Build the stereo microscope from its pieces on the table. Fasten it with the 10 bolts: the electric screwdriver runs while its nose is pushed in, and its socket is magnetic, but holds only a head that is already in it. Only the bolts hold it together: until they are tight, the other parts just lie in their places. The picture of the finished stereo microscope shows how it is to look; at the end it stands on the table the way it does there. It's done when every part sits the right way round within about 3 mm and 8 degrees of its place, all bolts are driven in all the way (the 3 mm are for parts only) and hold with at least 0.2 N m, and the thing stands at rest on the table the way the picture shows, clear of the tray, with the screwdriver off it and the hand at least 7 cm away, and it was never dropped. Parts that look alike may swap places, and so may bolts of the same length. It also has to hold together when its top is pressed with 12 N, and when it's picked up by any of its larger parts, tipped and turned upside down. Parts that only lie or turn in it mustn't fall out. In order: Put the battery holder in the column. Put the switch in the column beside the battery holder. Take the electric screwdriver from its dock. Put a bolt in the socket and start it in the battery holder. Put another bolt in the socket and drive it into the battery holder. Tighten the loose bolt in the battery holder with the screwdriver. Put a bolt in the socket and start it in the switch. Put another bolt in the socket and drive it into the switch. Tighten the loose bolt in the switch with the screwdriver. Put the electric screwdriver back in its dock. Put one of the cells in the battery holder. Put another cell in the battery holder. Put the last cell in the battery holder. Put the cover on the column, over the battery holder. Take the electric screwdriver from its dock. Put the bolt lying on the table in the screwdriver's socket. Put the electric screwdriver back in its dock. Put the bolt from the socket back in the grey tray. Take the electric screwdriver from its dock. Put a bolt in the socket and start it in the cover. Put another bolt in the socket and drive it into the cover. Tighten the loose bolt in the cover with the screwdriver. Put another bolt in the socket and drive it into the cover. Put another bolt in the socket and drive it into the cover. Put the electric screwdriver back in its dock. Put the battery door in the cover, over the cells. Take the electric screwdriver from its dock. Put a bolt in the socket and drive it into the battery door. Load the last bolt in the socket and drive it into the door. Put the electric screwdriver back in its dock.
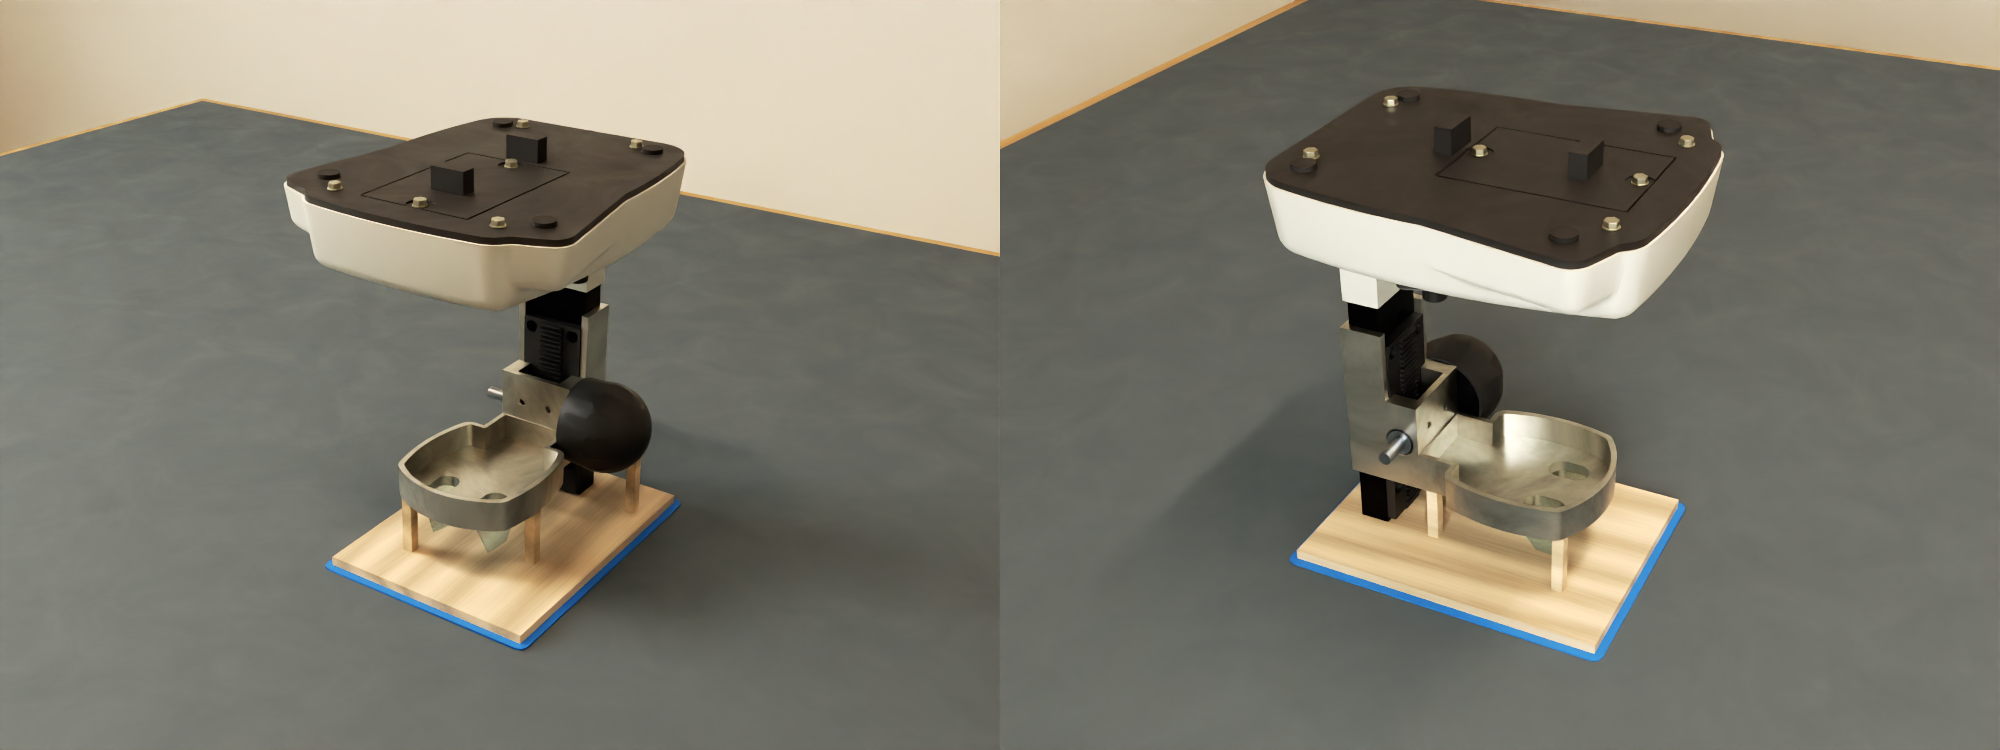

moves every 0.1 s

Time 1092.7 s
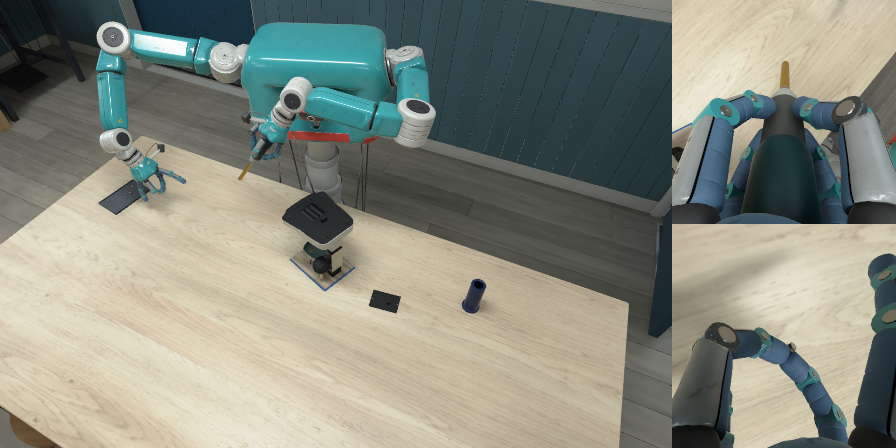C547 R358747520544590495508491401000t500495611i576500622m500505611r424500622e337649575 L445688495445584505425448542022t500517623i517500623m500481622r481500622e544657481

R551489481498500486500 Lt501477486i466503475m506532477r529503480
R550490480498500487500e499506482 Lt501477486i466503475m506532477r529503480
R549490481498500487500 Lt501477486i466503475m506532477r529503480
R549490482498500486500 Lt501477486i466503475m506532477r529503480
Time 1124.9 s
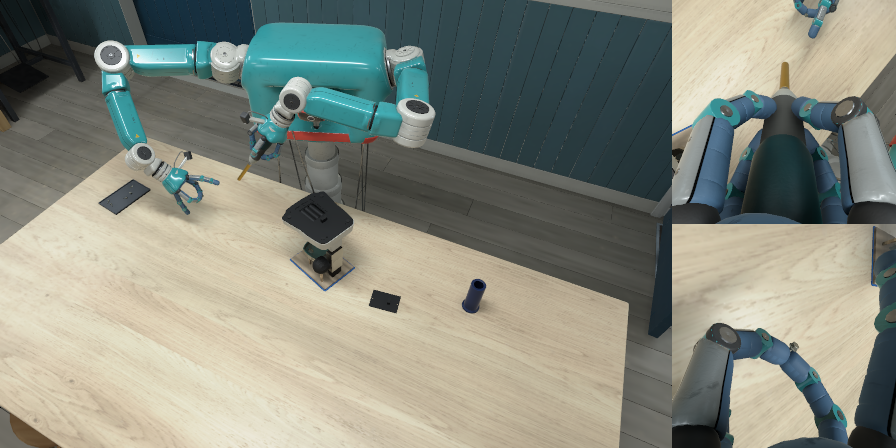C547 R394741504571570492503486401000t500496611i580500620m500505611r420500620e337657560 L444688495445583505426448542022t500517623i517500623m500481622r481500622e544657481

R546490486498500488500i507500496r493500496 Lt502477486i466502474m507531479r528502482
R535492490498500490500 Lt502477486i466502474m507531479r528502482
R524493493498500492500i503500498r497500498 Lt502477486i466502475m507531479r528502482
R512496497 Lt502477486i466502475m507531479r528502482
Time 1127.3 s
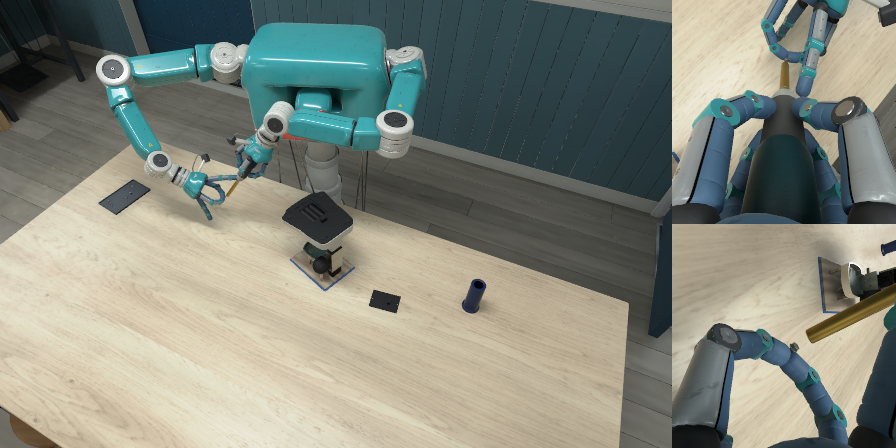C547 R411738499581557491501483401000t500496610i591500613m500505611r409500613e338663554 L432706496445583505426448542022t500517623i517500623m500481622r481500622e533666483

Rt500499500i504500497m500499500r496500497 Lt502477486i466501475m507531479r528501482
Rt500494501i505500496m500506501 Lt502477486i466501475m507531479r528501482
Rt500491501m500508501 Lt502477486i466501475m507531479r528501482
Ri502500498r497500497 Lt502477486i466501474m507531479r528501482
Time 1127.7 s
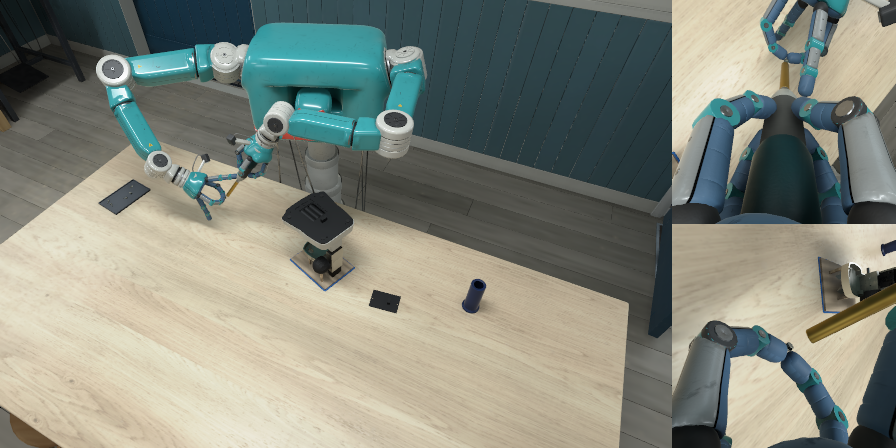C547 R411738499581557491501483401000t500493611i594500610m500507611r407500612e338663554 L432706496445583505426448542022t500517623i517500623m500481622r481500622e533666483

Rr497500497 Lt502477486i466501474m507531479r528501482
Ri501500499m500502500r497500497 Lt502477486i466501475m507531479r528501482
Lt502477486i466501475m507531479r528501482
Lt502477486i466501475m507531479r528501482
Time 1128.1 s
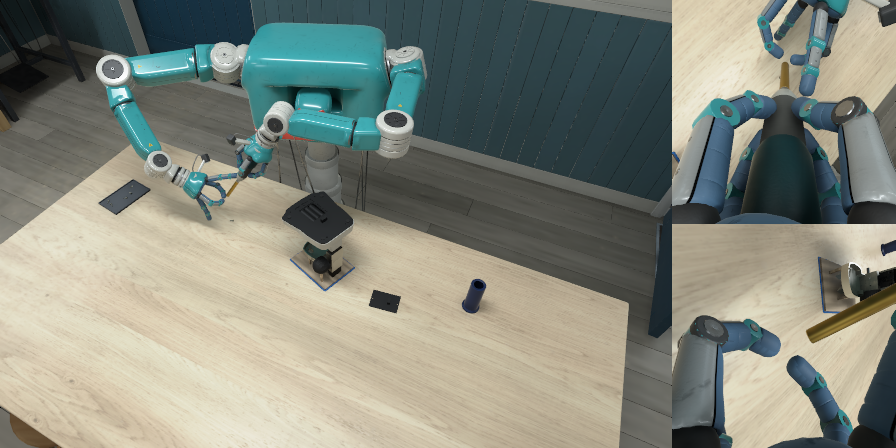C547 R411738499581557491501483401012t500487611i596500609m500513611r407500612e338663554 L432706496445583505426448542022t500517623i517500623m500481622r481500622e533666483

L501496501t502477486i466501475m507531479r528501482
R499498501 L503493501t502477486i466501474m507531479r528501482
R494494502 L508488501t502477486i466501474m507531479r528501482
R490491502 L514481500t502477486i466501475m507531479r528501482
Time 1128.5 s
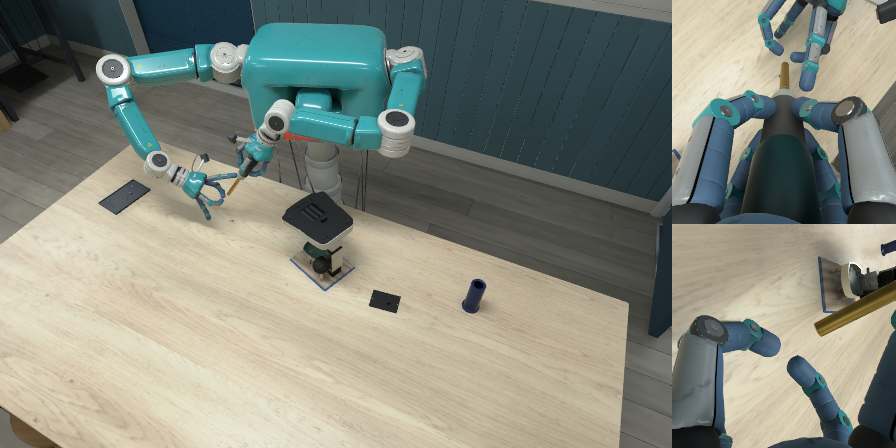C547 R410737499581557491501483401012t500487611i596500609m500513611r407500612e338662554 L434704496445583505426448542022t500517623i517500623m500481622r481500622e534665482

R489491502 L519471499t502477486i466501475m507531479r528501482
R491492502 L522465499t502477486i466501475m507531479r528501482
R495495502 L520467499t502477486i465501474m507531479r528501482
L515473498t502477486i465501474m507531479r528501482
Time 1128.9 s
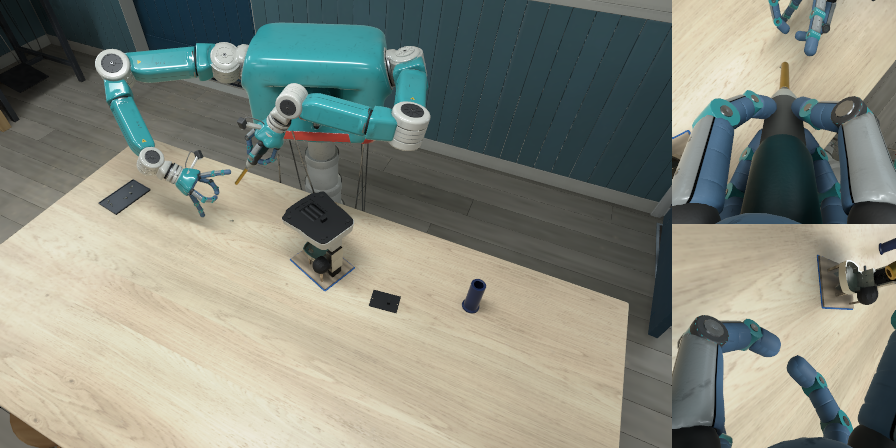C547 R406735499581557491501483401012t500487611i596500609m500513611r407500612e337660557 L442691495445583505426448542022t500517623i517500623m500481622r481500622e542659481

L508484499t502477486i466501475m507531479r528501482
Lt502477486i466501475m507531479r528501482
R500498501 Lt502477486i466501475m507531479r528501482
Lt502477486i466501475m507531479r528501482
Lt502477486i466501475m507531479r528501482
Lt502477486i466501475m507531479r528501482
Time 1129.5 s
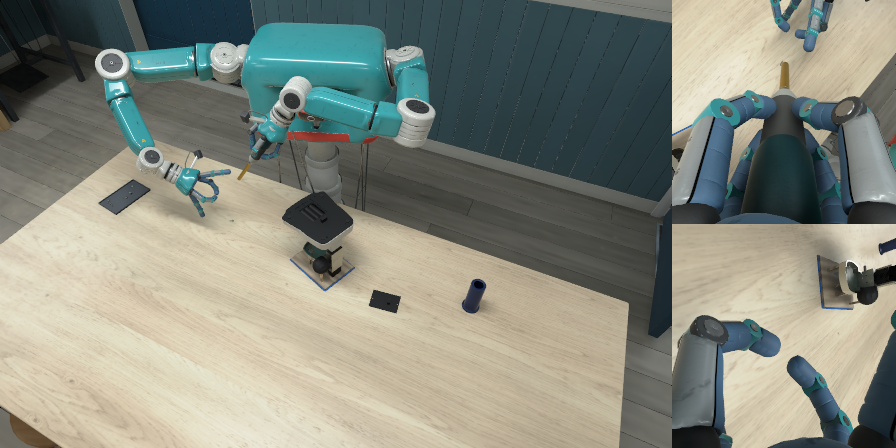C547 R406735499581557491501483401012t500487611i596500609m500513611r407500612e337660557 L444688495445583505426448542022t500517623i517500623m500481622r481500622e544657481

Lt502477486i466501475m507531479r528501482
Lt502477486i466501475m507531479r528501482
Lt502477486i466501475m507531479r528501482
Lt502477486i466501475m507531479r528501482
Lt502477486i466501475m507531479r528501482
Lt502477486i466501475m507531479r528501482
Lt502477486i466501475m507531479r528501482
Lt502477486i466501475m507531479r528501482
Lt502477486i466501475m507531479r528501482
Lt502477486i466501475m507531479r528501482
Lt502477486i466501475m507531479r528501482
Lt502477486i466501475m507531479r528501482
Lt502477486i466501475m507531479r528501482
Lt502477486i466501475m507532479r528501482
Lt502477486i466501475m507532479r528501482
Lt502477486i466501475m507532479r528501482
Lt502477486i466501475m507532479r528501482
Lt502477486i466501475m507532479r528501482
Lt502477486i466501475m507532479r528501482
Lt502477486i466501475m507532479r528501482
Lt502477486i466501475m507532479r528501482
Lt502477486i466501475m507532479r528501482
Lt502477486i466501475m507532479r528501482
Lt502477486i466501475m507532479r528501482
R499494501497498503500 L505496500500500499500t502477486i466501475m507532479r528501482
R497488502493494508500 L513493500500500498500t502477486i466501475m507532479r528501482
R495476504488487515500 L525489499499500496500t502477486i466501475m507532479r528501482
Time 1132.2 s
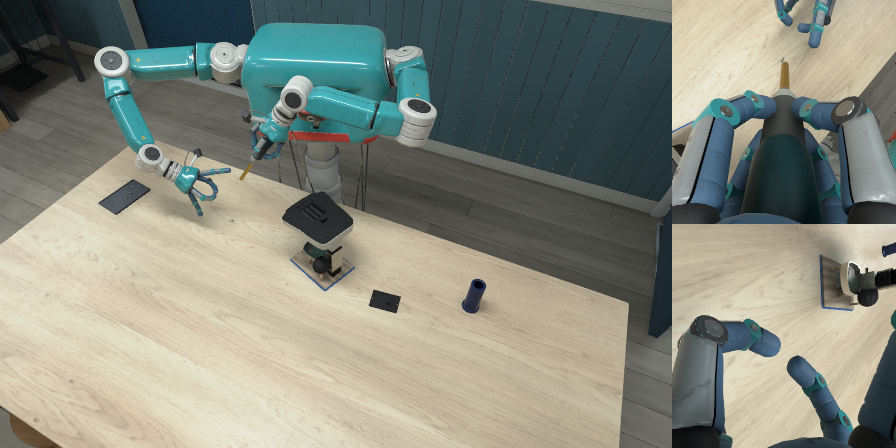C547 R405733500579561491506478403012t500487611i596500609m500513611r407500612e337658558 L446687495446584505425449542022t500517623i517500623m500481622r481500622e546656481

R493464505482479522500 L538485497499500494500t502477486i466501475m507532479r528501482
R491457506479473527500 L546481496499500493500t502477485m507532478r528501482
R490456506480470529500 L550481497499500492500t502477485m507532478r528501482
R490456506483467529500 L553480497499500492500t502477485i466501474m507532478r528501482
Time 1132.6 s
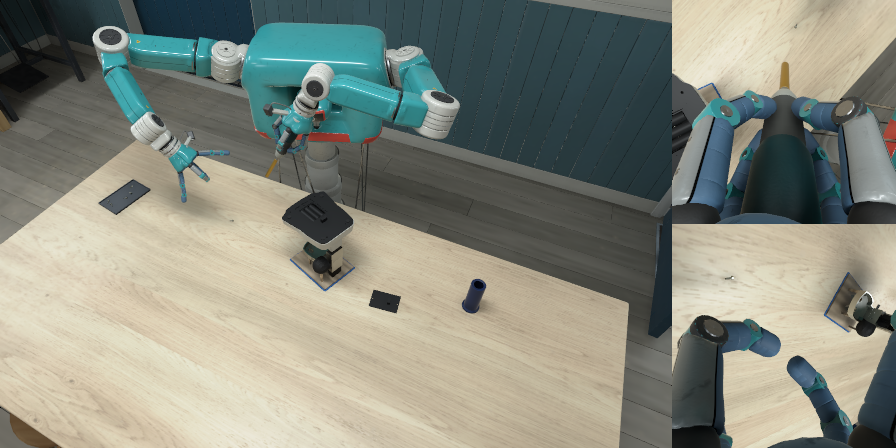C547 R401717502553584495551463423012t500487611i596500609m500513611r407500612e338646563 L465681493455589504420458543022t500517623i517500623m500481622r481500622e559651482

R490458505487465529500 L555480496499501492500t502477486m507532479r528501482
R489460505491463528500 L555481496499501492500t502477486m507532479r528501482
R489461505494463527500 L554483496500500491500t502477486m507532479r528501482
R491467504497469522500e507487485 L554485496500500491500t502477485m507532478r528501482
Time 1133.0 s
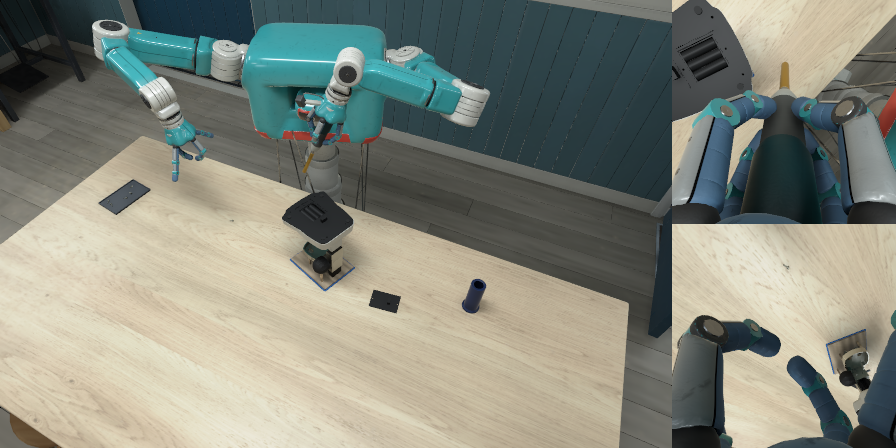C547 R395700504515599499594485468012t500487611i596500609m500513611r407500612e340640560 L489674491466594503416468543022t500517623i517500623m500481622r481500622e576646486

R494476504499479515500 L553487494499500491500t502477485m507532478r528501482
R496485503500488509500 L554488494499500491500t502477485m507532478r528501482
R498493502 L554490494499500491500t502477485m507532478
L554492496499500492500t502477485m507532478
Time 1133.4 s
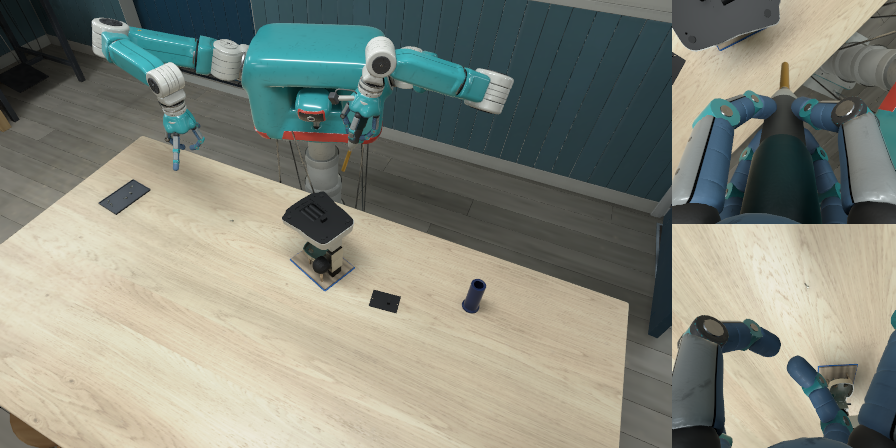C547 R392693505500600500599500489012t500487611i596500609m500513611r407500612e342637557 L513670488478597502412479544022t500517623i517500623m500481622r481500622e592644494

L554492497499500492500t502477486m507532478e534495526
L554491497499500491500t502477486m507532478
L554489496500500491500t502477485m507532478e528493529
L553489496500500491500t502477485m507532478e527489534
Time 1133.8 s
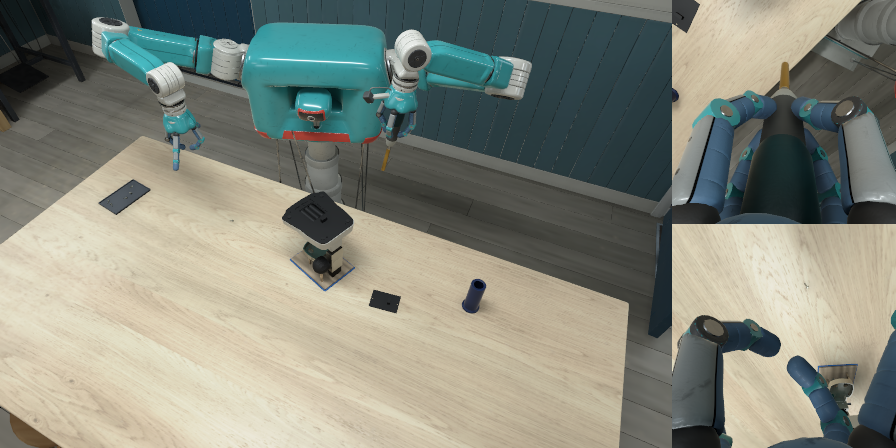C547 R392693505500600500599500489012t500487611i596500609m500513611r407500612e342637557 L533667487488599501411489544022t500517623i517500623m500481622r481500622e606642507

L551490498499500492500t502477485m507532478
L542492500499500493500t502477485m507532478
L530495500499500495500t502477486m507532478
R500499500 L516497499500500497500t502477486m507532478
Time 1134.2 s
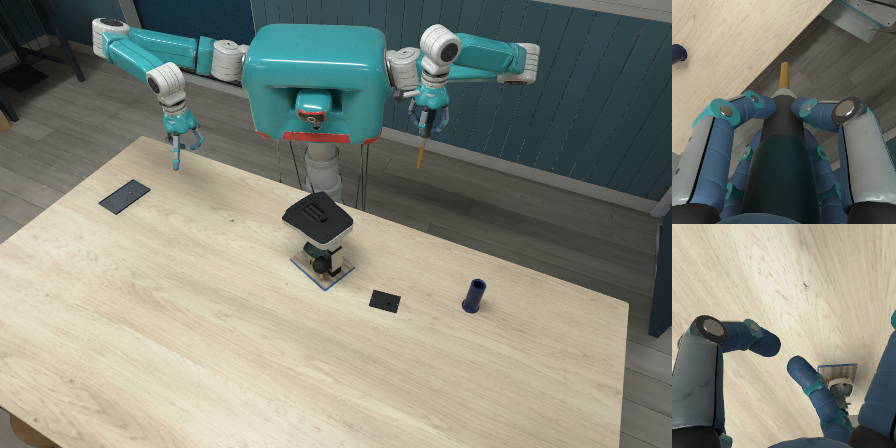C547 R393693505501600500599499489012t500487611i596500609m500513611r407500612e342638557 L555665486499600500410499544022t500517623i517500623m500481622r481500622e614640518

L506497500t502477486m507532478
Lt502477486m507532478
Lt502477486m507532478
Lt502477486m507532478
Lt502477486m507532478
Lt502477486m507532478
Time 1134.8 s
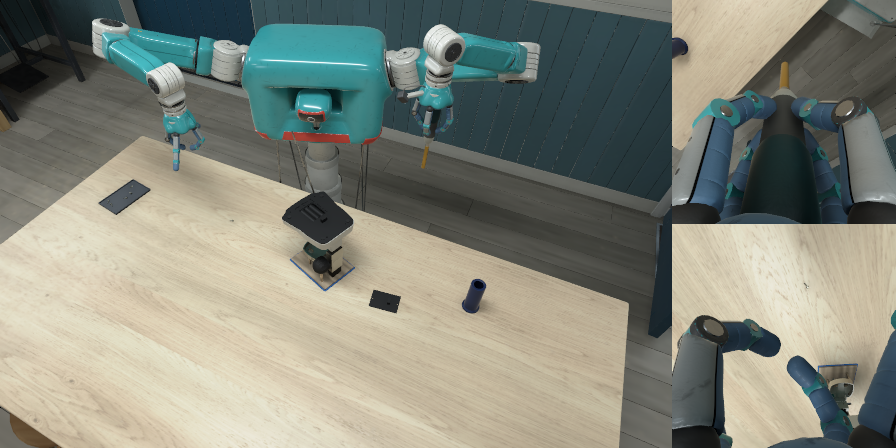C547 R393694505501600500599499488012t500487611i596500609m500513611r407500612e342638557 L556665486501600500410500544022t500517623i517500623m500481622r481500622e615640519

Lt502477486m507532478
Lt502477486m507532478
Lt502477486m507532478
Lt502477486m507532478
Lt502477486m507532478
Lt502477486m507532478
Lt502477486m507532478
Lt502477486m507532478
Lt502477486m507532478
Lt502477486m507532478
Lt502477486m507532478
Lt502477486m507532478
Lt502477486m507532478
Lt502477486m507532478
Lt502477486m507532478
Lt502477486m507532478
Lt502477486m507532478
Lt502477486m507532478
Lt502477486m507532478
Lt502477486m507532478
Lt502477486m507532478
Lt502477486m507532478
Lt502477486m507532478
Lt502477486m507532478
Lt502477486m507532478
Lt502477486m507532478
Lt502477486m507532478
Lt502477486m507532478
R501502500500499500500 Lt502477486m507532478
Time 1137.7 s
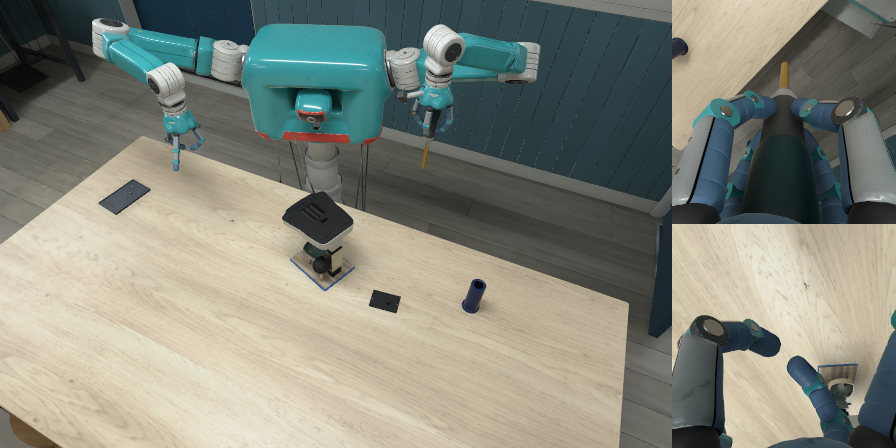C547 R393694505501600500599499488012t500487611i596500609m500513611r407500612e342638557 L556665486501600500410500544022t500517623i517500623m500481622r481500622e614640519

R504509499500497500500 Lt502477486m507532478
R508520499500495500500 Lt502477486m507532478
R512533498500493500500 Lt502477486m507532478
R514542499500491500500 Lt502477486m507532478
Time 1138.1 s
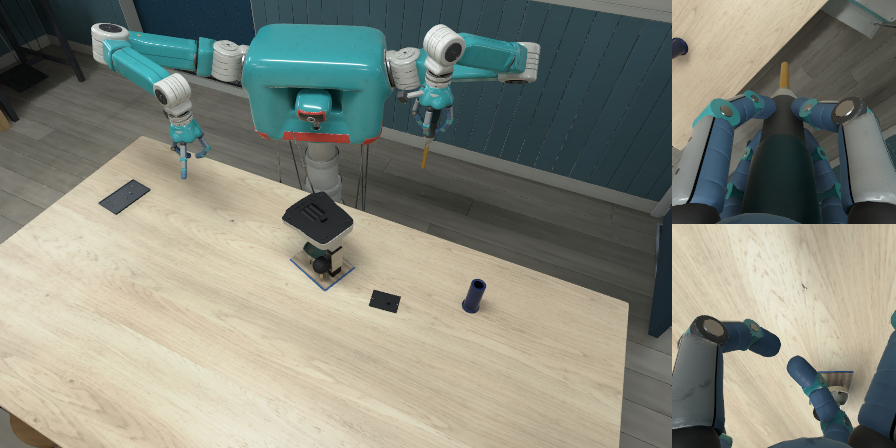C547 R395700504500600500600500494012t500487611i596500609m500513611r407500612e342640552 L556665486501600500410500544022t500517623i517500623m500481622r481500622e614640519

R515546501500490500500e503514476 Lt502477486m507532478
R515547502500490500500 Lt502477486m507532478
R515549501499490500500 Lt502477486m507532478
R515550500499490500500 Lt502477486m507532478r527500482
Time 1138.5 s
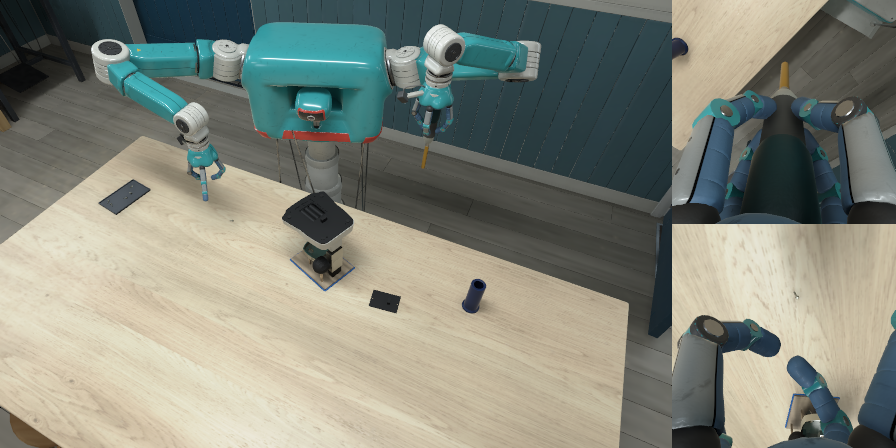C547 R402724504500600500599500511012t500487611i596500609m500513611r407500612e344649541 L556665486501600500410500544022t500517623i517500623m500481622r481500622e615639519

R515548499500490500500 Lt502477486m507532478
R515547500500490500500e511528475 Lt502477486m507532478
R514546501500490500500 Lt502477486m507532478e500500501
R512538500499492500500 Lt502477486m507532478
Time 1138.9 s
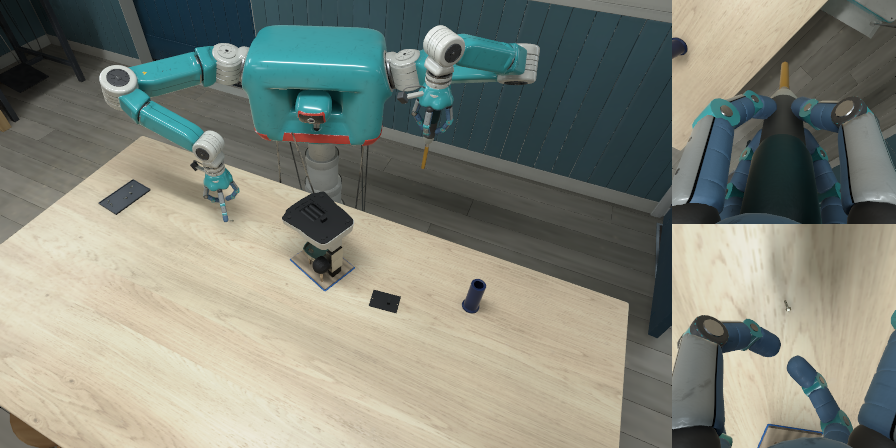C547 R409746504500600501597500526012t500487611i596500609m500513611r407500612e349661530 L556665486501600501410500544022t500517623i517500623m500481622r481500622e614640519

R509525499499495500500 L500496501499500500500t502477486m507532478
R505515501500497500500 Lt502477486m507532478
R502504500 Lt502477486m507532478
Lt502477486m507532478
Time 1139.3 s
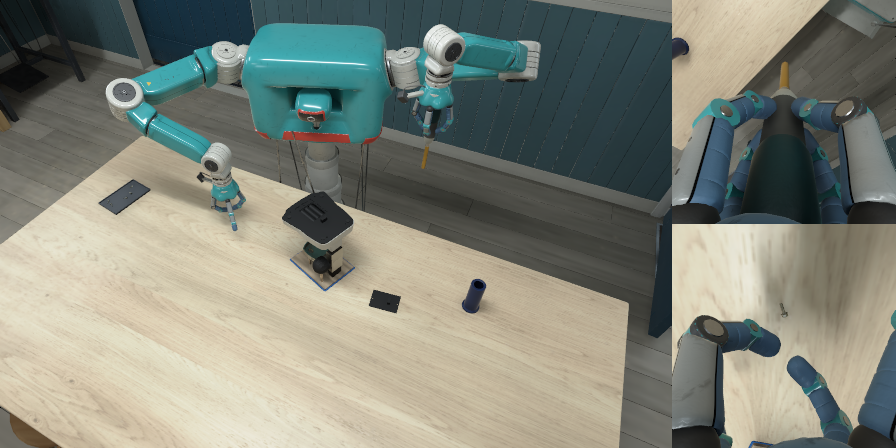C547 R411754503500600500595500531012t500487611i596500609m500513611r407500612e352667526 L556665486501600500410501544022t500517623i517500623m500481622r481500622e615639519

Lt502477486m507532478
Lt502477486m507532478
Lt502477486m507532477
Lt502477486m507532477
Lt502477486m507532477
Lt502477486m507532478
Lt502477486m507532478
Lt502477486m507532477
Lt502477486m507532477
Lt502477486m507532477
Lt502477486m507532477
Lt502477486m507532477
Lt502477486m507532477
Lt502477486m507532477
Lt502477486m507532477
R500499501500497500500 Lt502477486m507532477
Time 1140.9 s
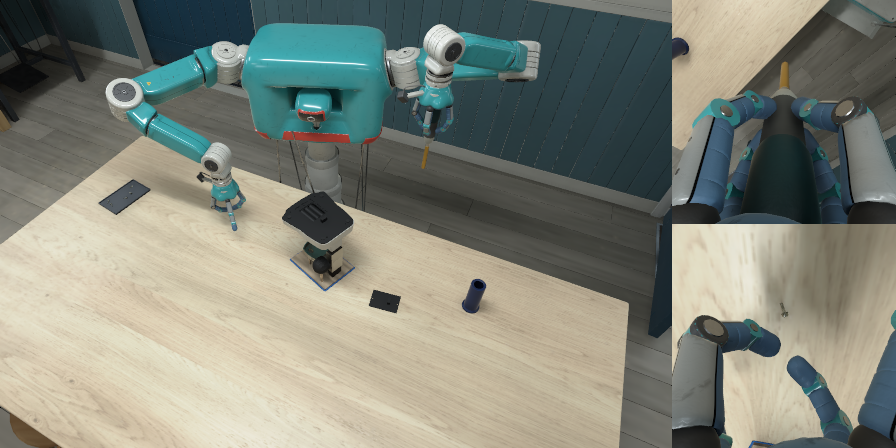C547 R411754503500600500595500531012t500487611i596500609m500513611r407500612e352667526 L556665486501600500410501544022t500517623i517500623m500481622r481500622e615639519

R500499501500489500500 Lt502477486m507532477
R500499501500478500500 Lt502477486m507532477
R500500501500466499500 Lt502477486m507532477
R500501501500457499500 Lt502477486m507532477
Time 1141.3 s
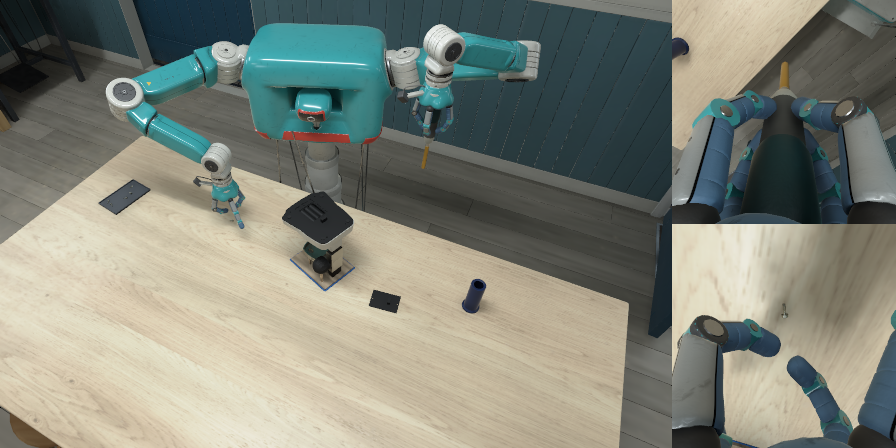C547 R411754503500600501581499559012t500487611i596500609m500513611r407500612e352666526 L556665486501600500410501544022t500517623i517500623m500481622r481500622e615639519

R499501501500452500500e503494497 Lt502477486m507532477
R498501501499451500500 Lt502477486m507532477e500500499
R498501501499451500500e503493496 L500498501t502477486m507532477
R499502502500451500500 Lt502477486m507532477
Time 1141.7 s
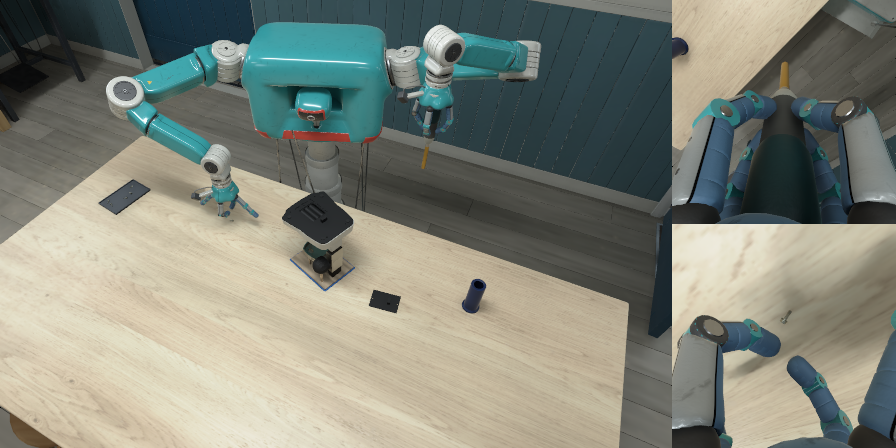C547 R410756504500600500521500598012t500487611i596500609m500513611r407500612e353664525 L557665486501600500410501544022t500517623i517500623m500481622r481500622e615639519

R500499499500451500500 Lt502477486m507532477
R499501501500450500500e505493494 Lt502477486m507532477
R499501502500450500500 Lt502477486m507532477e500499501
R499501502500451500500 Lt502477486m507532477
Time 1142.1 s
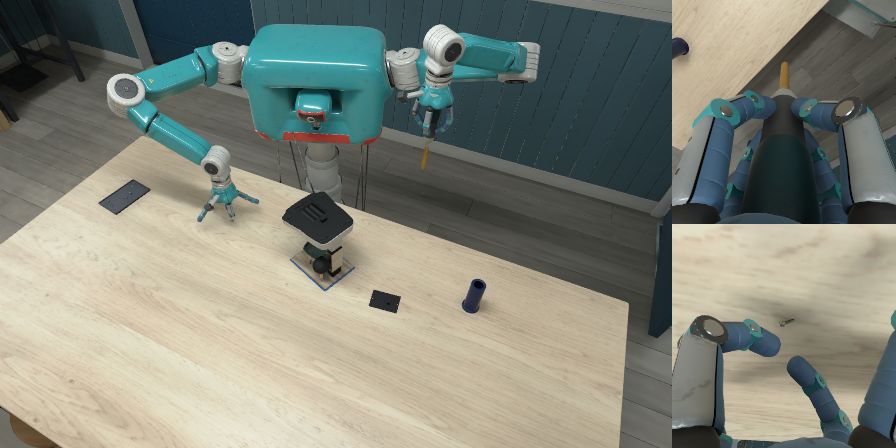C547 R410757503500600501458499591012t500487611i596500609m500513611r407500612e355661522 L556665486501600500410501544022t500517623i517500623m500481622r481500622e615639519

R499500501500451500500 Lt502477486m507532477
R498501501500451500500e505493495 Lt502477486m507532477
R499500501500450500500 Lt502477486m507532477
R499500501500450500500 Lt502477486m507532477
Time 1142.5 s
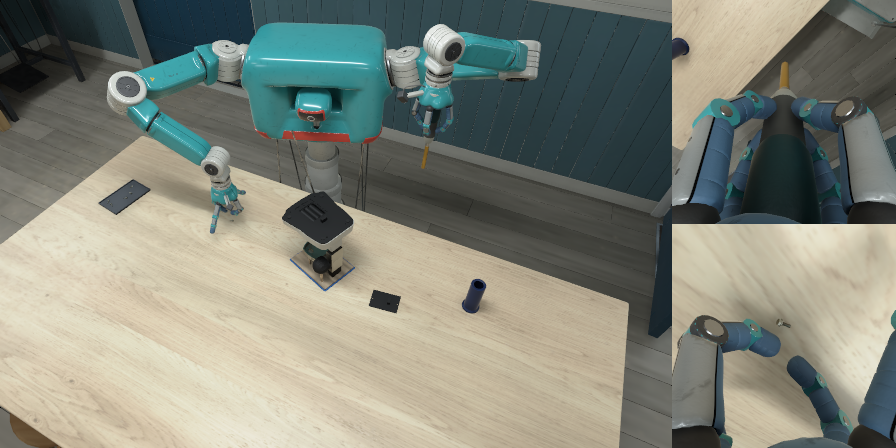C547 R410758504499600500404499530012t500487611i596500609m500513611r407500612e357658520 L556665486501600500410501544022t500517623i517500623m500481622r481500622e615638519

R498501501500451500500e506492495 Lt502477486m507532477
R498501501500451500500 Lt502477486m507533477
R499500501500451500500 Lt502477486m507533477
R499500501500450499500e508491494 Lt502477486m507533477
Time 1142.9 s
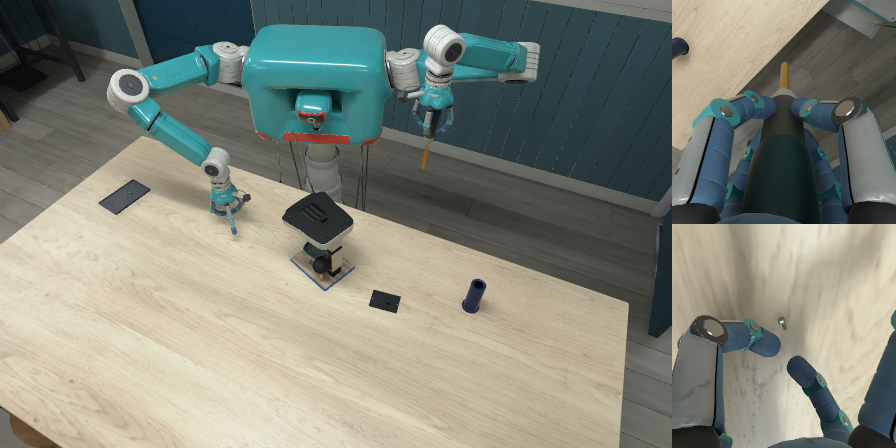C547 R409759504499600500409499458012t500487611i596500609m500513611r407500612e359655518 L557665486501600500410501544022t500517623i517500623m500481622r481500622e614640519

R498502501500450500500 Lt502477486m507533477
R499501500500452500500e505497496 Lt502477486m507533477
R499501501500453500500 Lt502477486m507533477
R498500501500459500500e500500499 Lt502477486m507533477
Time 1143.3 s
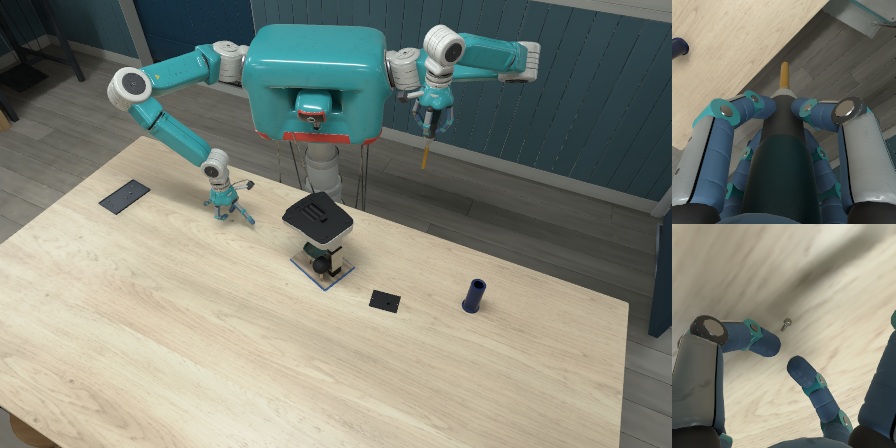C547 R409760504500600500461500408012t500487611i596500609m500513611r407500612e362653516 L556665486501600500410501544022t500517623i517500623m500481622r481500622e615639519

R499500501500470500500e497504502 Lt502477486m507533477e501498500
R500500501500482500500e496506503 Lt502477486m507533477r527499482
R500500502500492500500 Lt502477486m507533477r527499482
Lt502477486m507533477r527499482
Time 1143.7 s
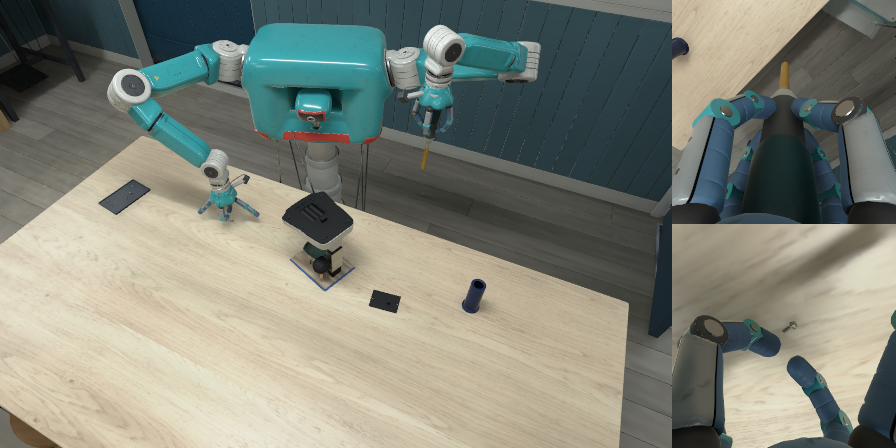C547 R408761504500600500490500400012t500487611i596500609m500513611r407500612e361654517 L556665486501600500410501544022t500517623i517500623m500481622r481500622e615639519

Lt502477486m507533477r527499482
Lt502477486m507533477r527499482
Lt502477486m507533477r527499482
Lt502477486m507533477r527499482
Lt502477486m507533477r527499482
Lt502477486m507533477r527499482
Lt502478486m507533477r527499482
Lt502478486i466499474m507533477r527499482
Lt502477486i466499474m507533477r527499482
Lt502477486m507533477r527499482
Lt502477486m507533477r527499482
Lt502477486m507533477r527499482
Lt502477486i466499474m507533477r527499482
Lt502477486i466499474m507533477r527499482
Lt502477486i466499474m507533477r527499482
Lt502478486i466499474m507533477r527499482
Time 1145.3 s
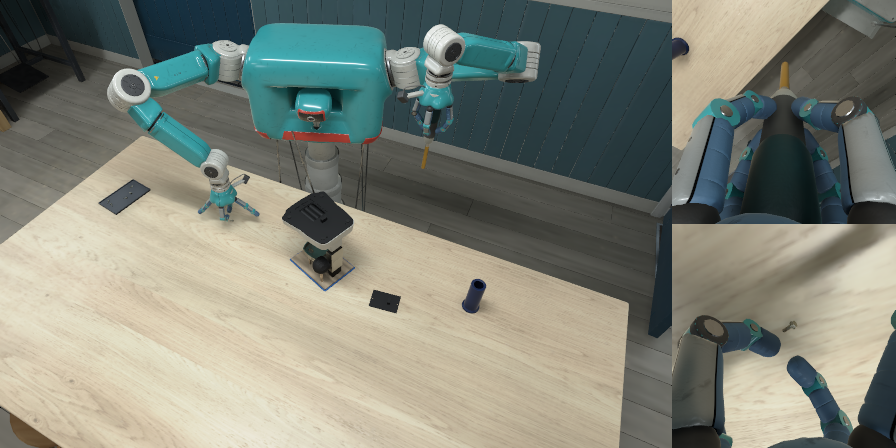C547 R408761504500600500491500400012t500487611i596500609m500513611r407500612e361654517 L556665486501600500410501544022t500517623i517500623m500481622r481500622e615639519

R500502500500499500500 Lt502478486i466499474m507533477r527499482
R500508500500497500500 Lt502477486i466499474m507533477r527499482
R501513501500496500500 Lt502477486i466499474m507533477r527499482
R502513501500497500500 Lt502477486i466499474m507533477r527499482
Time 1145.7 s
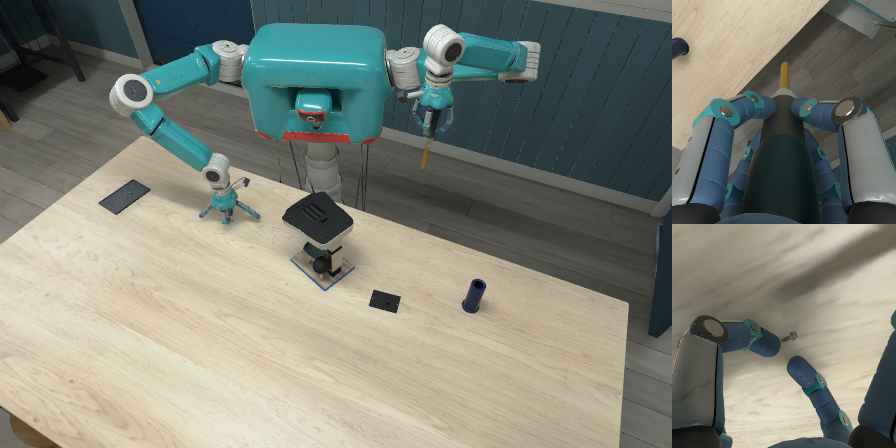C547 R409765504500600500495500400012t500487611i596500609m500513611r407500612e362657516 L556665486501600500410501544022t500517623i517500623m500481622r481500622e615639519

R502511500500498500500 Lt502478486i466499474m507533477r527499482
R501508500 Lt502478486i466499474m507533477r527499482
R500505501 Lt502478486i466499474m507533477r527499482
Lt502477486i466499474m507533477r527499482
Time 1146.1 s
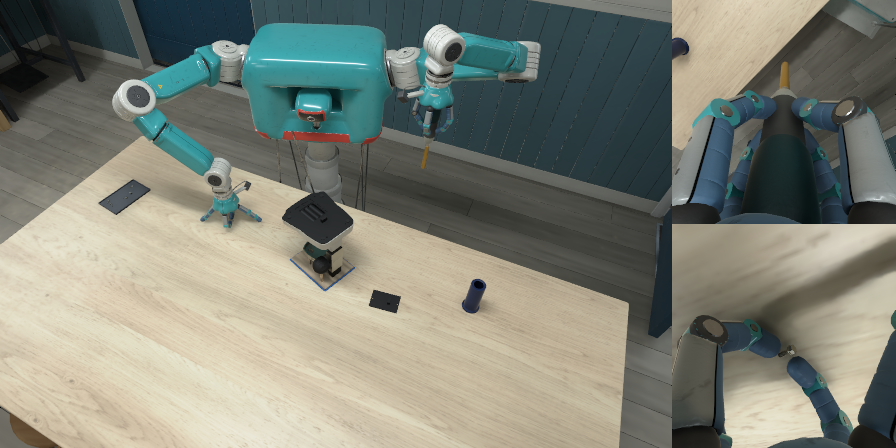C547 R409768504500600500496500400012t500487611i596500609m500513611r407500611e363660515 L556665486501600500410501544022t500517623i517500623m500481622r481500622e615639519

Rr498500498 Lt502477486i466499474m507533477r527499482
Rr497500498 Lt502478486i466499474m507533477r527499482
Lt502478486i466499474m507533477r527499482
Rt500504501m500496501r496500496 Lt502478486i466499474m507533477r527499482
Rr498500498 Lt502477486i466499474m507533477r527499482
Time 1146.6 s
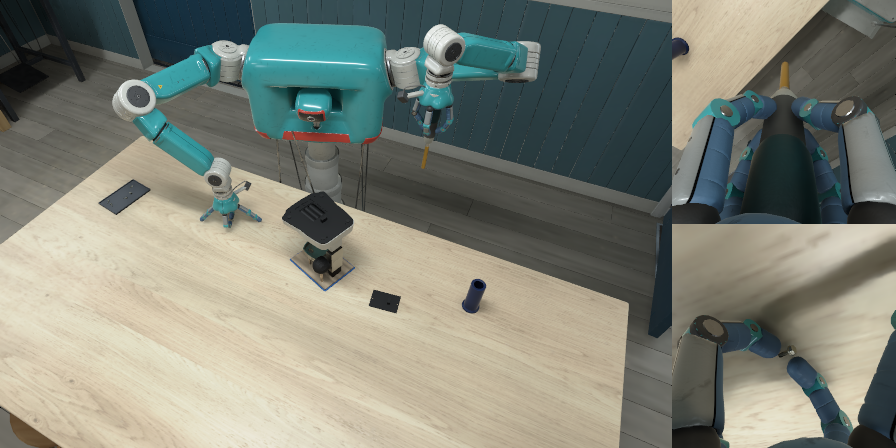C547 R409768504500600500496500400012t500487611i596500609m500513611r405500610e363660515 L556665486501600500410501544022t500517623i517500623m500481622r481500622e615639519

Rm500495500 Lt502477486i466499474m507533477r527499482
R499501501t500505500m500495500 Lt502478486i466499474m507533477r527499482
Rm500495500 Lt502478486i466499474m507533477r527499482
Rt500504500m500496500 Lt502478486i466499474m507533477r527499482
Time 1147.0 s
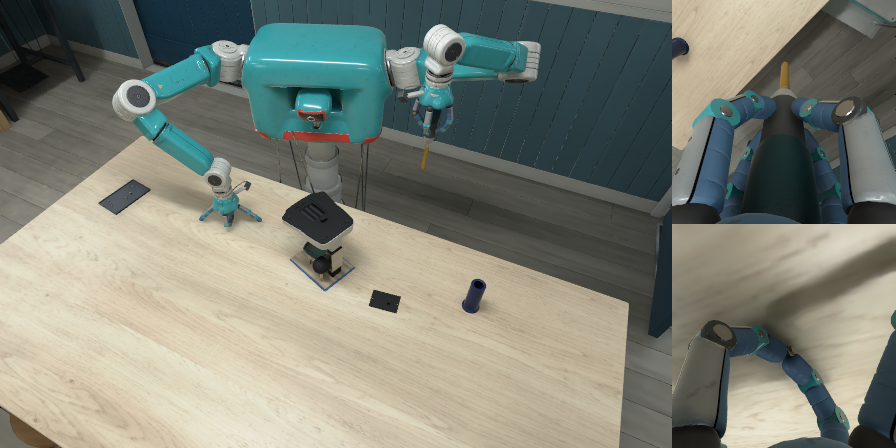C547 R409768504500600500496500400002t500493611i596500609m500508611r404500608e363660515 L557665486501600500410501544022t500517623i517500623m500481622r481500622e615639519

Rt500504501m500496501 Lt502478486i466499474m507533477r527499482
Rt500501500m500499499 Lt502478486i466499474m507533477r527499482
Rt500501498i496500504m500496497r504500504 Lt502478486i466499474m507533477r527499482
Rt500501498i495500504r505500504 Lt502478486i466499474m507533477r527499482
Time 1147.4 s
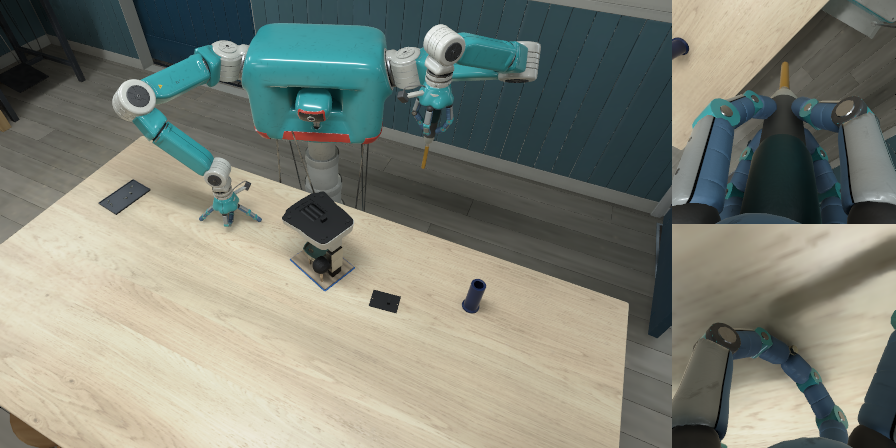C547 R409768504500600500496500400000t500495611i596500609m500507611r404500608e363660515 L557665486501600500410501544022t500517623i517500623m500481622r481500622e615639519

Ri495500504r505500504 Lt502478486i466499474m507533477r527499482
Ri495500504m500497498r505500504 Lt502478486i466499474m507533477r527499482
Ri495500504r505500504 Lt502478486i466499474m507533477r527499482
Lt502478486i466499474m507533477r527499482
Ri495500504r505500504 Lt502478486i466499474m507533477r527499482
Lt502478486i466499474m507533477r527499482
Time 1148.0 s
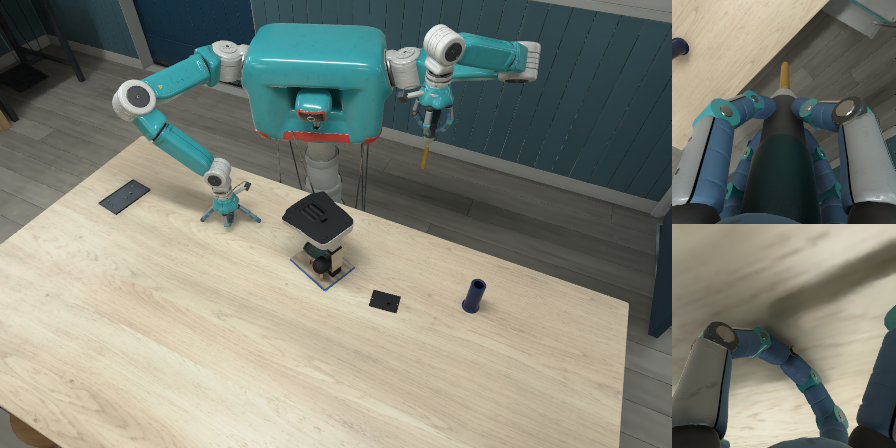C547 R409769504500600500496500400000t500495610i593500611m500506610r407500612e363660515 L557665486501600500410501544022t500517623i517500623m500481622r481500622e615639519

Lt502478486i466499474m507533477r527499482
Rr505500504 Lt502478486i466499474m507533477r527499482
Lt502478486i466499474m507533477r527499482
Ri495500504r504500503 Lt502478486i466499474m507533477r527499482
Lt502478486i466499474m507533477r527499482
Lt502478486i466499474m507533477r527499482
Lt502478486i466499474m507533477r527499482
Rr505500504 Lt502478486i466499474m507533477r527499482
Lt502478486i466499474m507533477r527499482
Lt502478486i466499474m507533477r527499482
Rm500497499r504500503 Lt502478486i466499474m507533477r527499482
Lt502478486i466499474m507533477r527499482
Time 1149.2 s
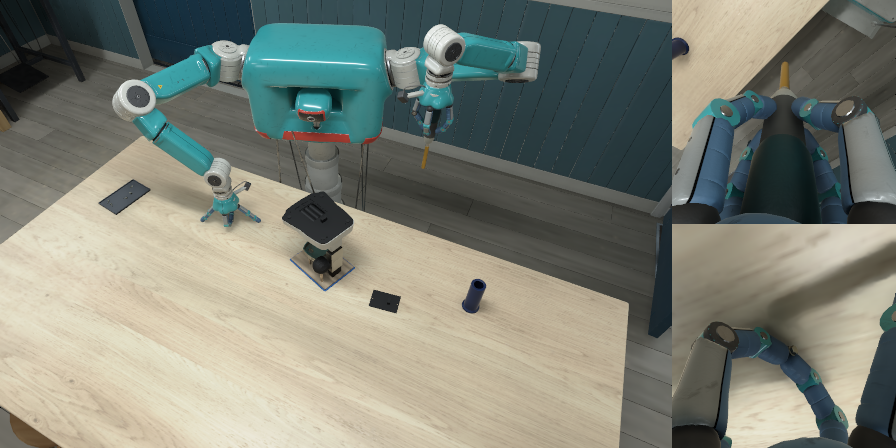C547 R409768504500600500496500400000t500495610i593500611m500506610r408500612e363660515 L557665486501600500410501544022t500517623i517500623m500481622r481500622e615639519

Lt502478486i466499474m507533477r527499482
Lt502478486i466499474m507533477r527499482
Rm500497498r505500504 Lt502478486i466499474m507533477r527499482
Lt502478486i466499474m507533477r527499482
Lt502478486i466499474m507533477r527499482
Rr504500503 Lt502478486i466499474m507533477r527499482
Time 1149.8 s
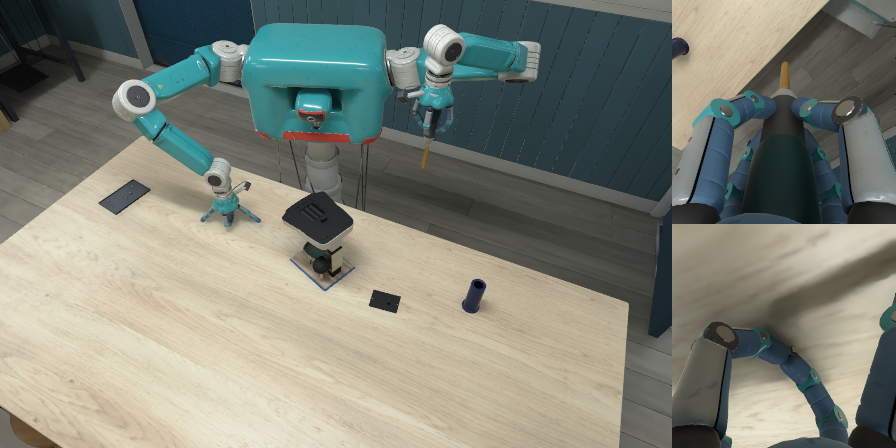C547 R409768504500600500496500400000t500495610i593500612m500506610r408500612e363660515 L557665486501600500410501544022t500517623i517500623m500481622r481500622e615639519

Lt502478486i466499474m507533477r527499482
R500496502 Lt502478486i466499474m507533477r527499482
R500491502 Lt502478486i466499474m507533477r527499482
R499482502 Lt502478486i466499474m507533477r527499482
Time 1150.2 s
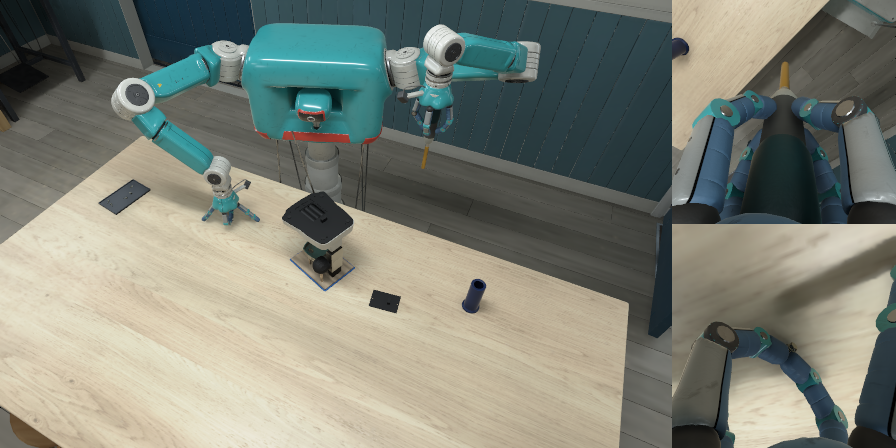C547 R409767504500600500496500400000t500495610i590500614m500506610r412500615e362659515 L556665486501600500410501544022t500517623i517500623m500481622r481500622e615639519

R498473502t500502499 Lt502478486i466499474m507533477r527499482
R497465502 Lt502478486i466499474m507533477r527499482
R495460501 Lt502478486i466499474m507533477r527499482
R493455500e491464519 Lt502478486i466499474m507533477r527499482
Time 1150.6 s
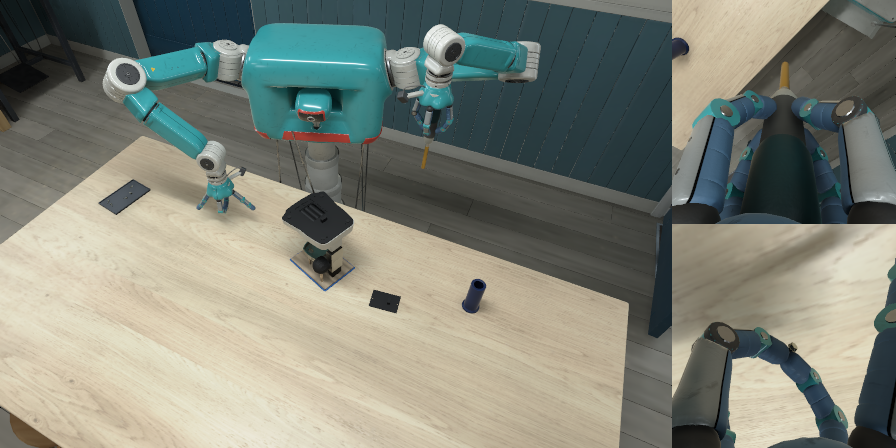C547 R407751504500600500496500400000t500495610i588500615m500506610r414500617e359649520 L556665486501600500410501544022t500517623i517500623m500481622r481500622e615639519

R491451499 Lt502478486i466499474m507533477r527499482
R490449500 Lt502478486i466499474m507533477r527499482
R489448502 Lt502478486i466499474m507533477r527499482
R487446503 Lt502478486i466499474m507533477r527499482
